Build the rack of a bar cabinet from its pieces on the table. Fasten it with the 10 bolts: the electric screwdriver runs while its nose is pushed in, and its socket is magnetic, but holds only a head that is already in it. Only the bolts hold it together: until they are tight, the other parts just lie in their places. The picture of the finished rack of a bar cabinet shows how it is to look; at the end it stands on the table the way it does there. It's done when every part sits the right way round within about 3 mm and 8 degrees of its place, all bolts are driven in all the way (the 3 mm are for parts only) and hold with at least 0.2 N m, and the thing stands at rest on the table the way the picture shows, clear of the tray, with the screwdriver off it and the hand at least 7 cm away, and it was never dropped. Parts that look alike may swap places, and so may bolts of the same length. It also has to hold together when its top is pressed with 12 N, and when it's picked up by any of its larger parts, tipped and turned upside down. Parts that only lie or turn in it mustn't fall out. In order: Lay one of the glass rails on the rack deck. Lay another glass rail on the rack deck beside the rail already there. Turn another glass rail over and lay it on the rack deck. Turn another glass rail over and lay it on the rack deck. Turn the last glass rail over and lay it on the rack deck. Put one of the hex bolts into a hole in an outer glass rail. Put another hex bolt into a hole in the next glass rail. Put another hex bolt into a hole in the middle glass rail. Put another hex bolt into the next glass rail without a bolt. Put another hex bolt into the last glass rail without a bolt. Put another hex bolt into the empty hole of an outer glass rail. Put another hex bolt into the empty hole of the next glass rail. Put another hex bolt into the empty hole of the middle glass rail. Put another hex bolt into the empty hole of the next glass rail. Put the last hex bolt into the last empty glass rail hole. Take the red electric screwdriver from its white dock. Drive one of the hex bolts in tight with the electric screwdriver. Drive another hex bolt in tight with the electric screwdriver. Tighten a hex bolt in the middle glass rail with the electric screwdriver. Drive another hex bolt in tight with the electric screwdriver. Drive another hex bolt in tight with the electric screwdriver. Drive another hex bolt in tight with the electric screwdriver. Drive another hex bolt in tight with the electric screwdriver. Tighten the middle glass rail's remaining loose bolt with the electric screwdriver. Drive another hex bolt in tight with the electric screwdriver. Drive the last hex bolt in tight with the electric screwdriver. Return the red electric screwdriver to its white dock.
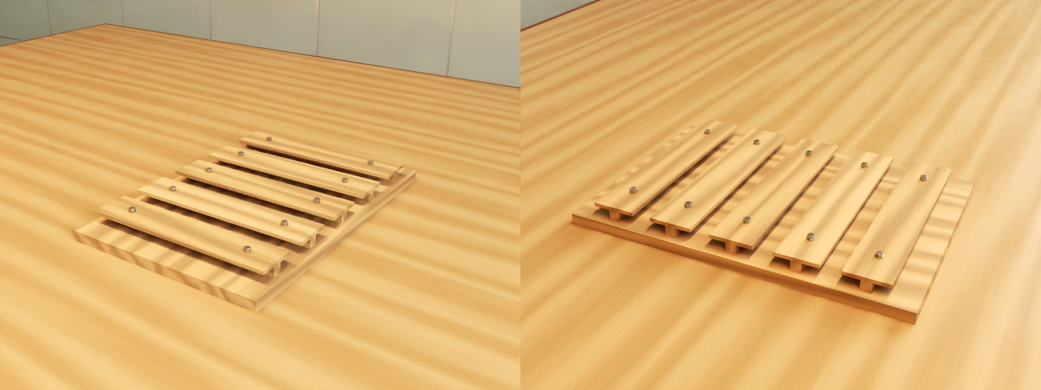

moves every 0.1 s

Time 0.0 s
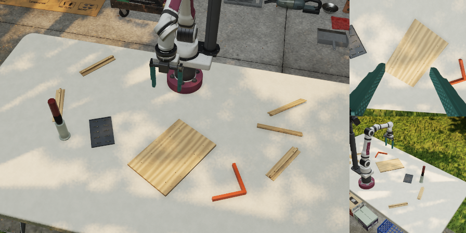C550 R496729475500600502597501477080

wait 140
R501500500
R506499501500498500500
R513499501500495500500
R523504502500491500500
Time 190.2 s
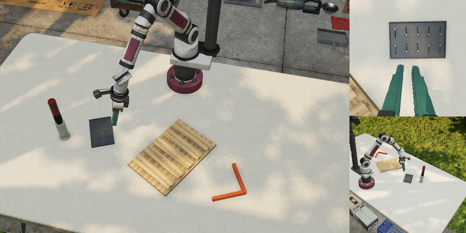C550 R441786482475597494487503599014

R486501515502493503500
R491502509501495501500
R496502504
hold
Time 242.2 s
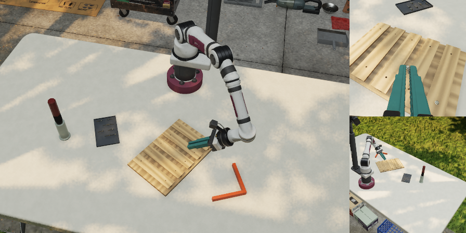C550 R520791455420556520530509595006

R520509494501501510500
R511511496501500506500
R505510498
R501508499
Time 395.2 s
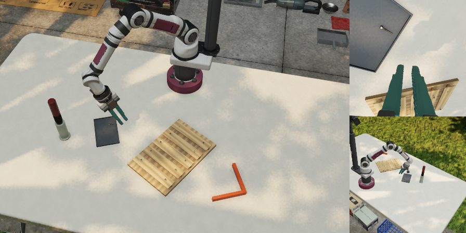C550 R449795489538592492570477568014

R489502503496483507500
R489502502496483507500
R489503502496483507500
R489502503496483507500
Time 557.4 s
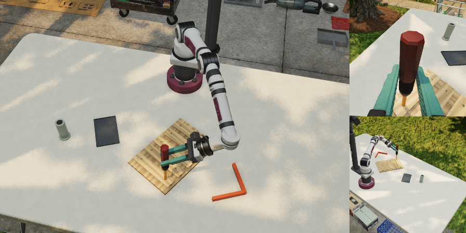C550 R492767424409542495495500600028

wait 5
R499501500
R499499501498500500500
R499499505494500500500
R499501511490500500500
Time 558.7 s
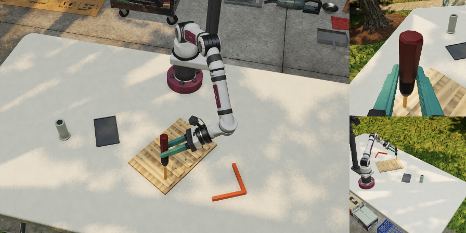C550 R491767433410539483493527596028

R500505519487502498500
R500504514491501498500
R500500509495501499500
R500496506
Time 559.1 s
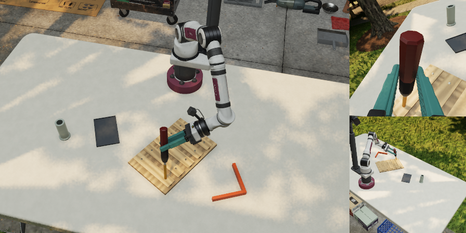C550 R491768439410538477495542591028

R500495504
hold
hold
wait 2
R500499500499500500500
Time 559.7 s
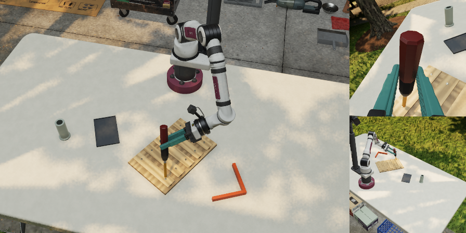C550 R491767440410538478495542591028

hold
hold
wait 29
R502496499501500500500
R504490499503500501500
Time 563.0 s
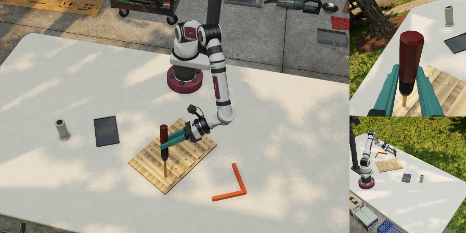C550 R491767440410538478496542591028

R507484497507500501500
R511481495513500501500
R515481493517500502500
R516485492518500502500
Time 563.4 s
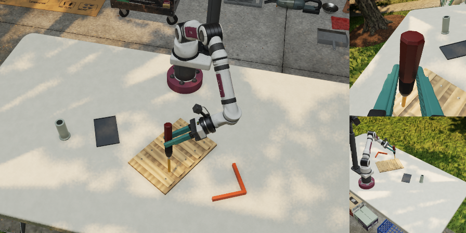C550 R496759438410540485495525597028

R515490493517500502500
R513494494514499501500
R510498495510499501500
R506500496506499501500
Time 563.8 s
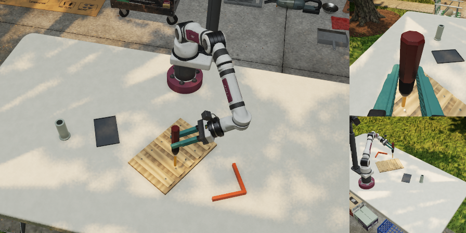C550 R501757435409541494495504600028

R502501498
hold
R500500500
hold
hold
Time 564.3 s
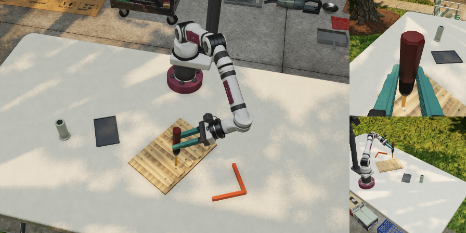C550 R502757434409541494494502600028

R500500500
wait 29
R500500500
R500504501
R500509502
R500510502
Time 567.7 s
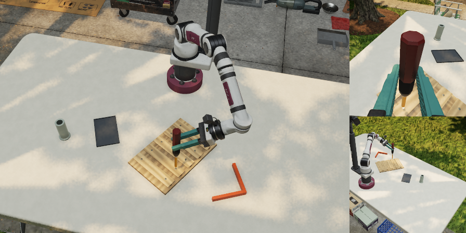C550 R502760435409541494494502600028

R500509501
R500507501
R500506500
R500504500
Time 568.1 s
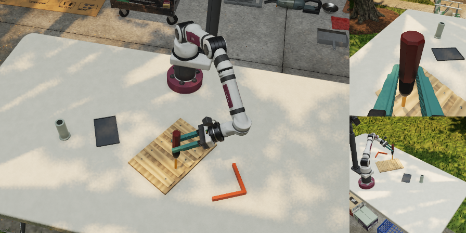C550 R502763435409541494495502600028

R500503500
R500503500
R500503500
R500503500
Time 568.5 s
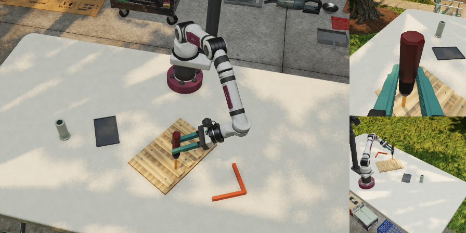C550 R502764435409541494494502600028

R501503500
R500504500
hold
hold
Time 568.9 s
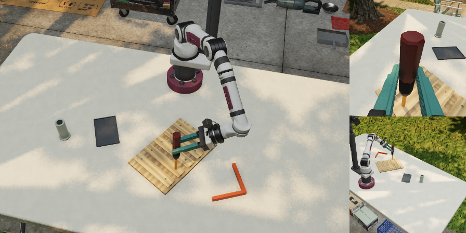C550 R502765435409541494494502600028

R500501500
R500499500
R499498501
hold
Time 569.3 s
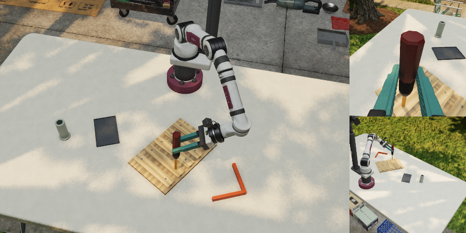C550 R502764435409541494494502600028

R500500500
hold
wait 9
R500501500
R500502500
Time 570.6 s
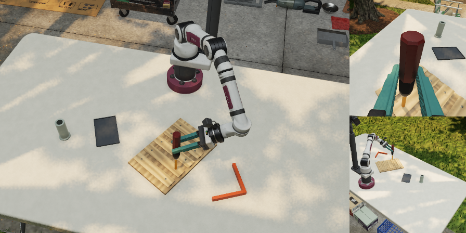C550 R502764435409541494495502600028

R500503500
R500503500
hold
R499503500
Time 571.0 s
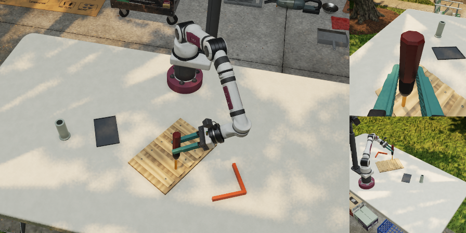C550 R502765435409541494494502600028

hold
hold
hold
R500503501
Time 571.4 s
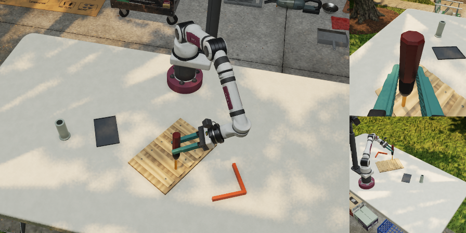C550 R502765435409541494494502600028

hold
hold
hold
R499503500
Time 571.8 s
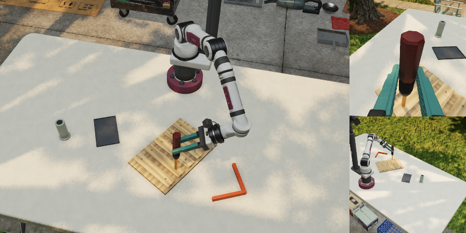C550 R502765435409541494494502600028

hold
hold
hold
hold
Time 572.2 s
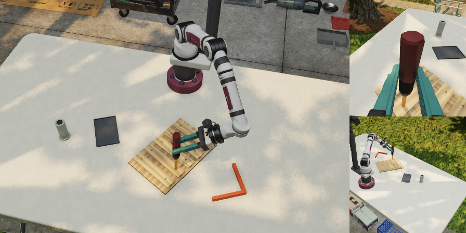C550 R502765435409541494494502600028

R500503500
hold
hold
hold
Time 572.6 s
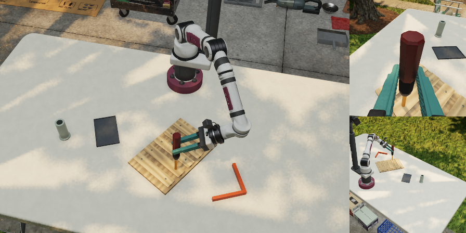C550 R502765435409541494494502600028

hold
R499503501
hold
hold
